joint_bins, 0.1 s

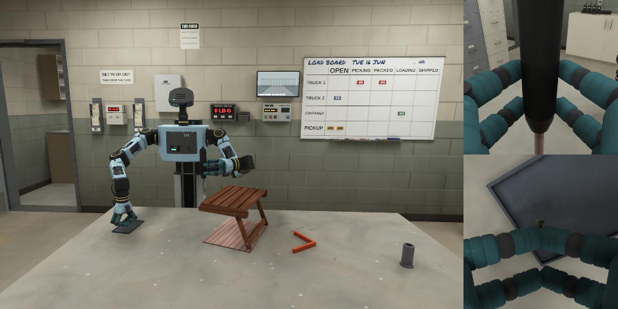R joints 64 22 -75 55 68 -80 -114, 583 -183 26, 0 0 -100, -82 57 0, 0, tips 19 -5 108, 19 4 108, -19 5 109, -19 -6 106. L joints 42 27 0 69 103 -70 25, 657 231 349, 52 -85 0, -85 -52 0, 21, tips 19 19 130, 19 -19 130, -19 -19 130, -19 19 130. Torso joints 690. Base. Camera 1825 425 625, -98 -6 -18, -6 100 0

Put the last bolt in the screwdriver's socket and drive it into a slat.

128 130 128 133 128 127 142 0 128 128 128 128 128 128 128 128 128 128 128 128 128 128 128 128 128 128 128 15 128 128 128 128 128 128 128 128 128 128 128 128 128 128 128 128
